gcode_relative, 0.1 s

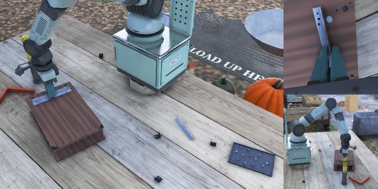R 406 -175 95, 0 0 -100, -25 -97 0, 8. Camera 835 708 871, -56 -51 -66, -67 75 -1

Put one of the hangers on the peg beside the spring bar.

G91 G1 X-1.1 Y-0.3 Z5.9 A0.0 B-0.1 C0.2 S9.2
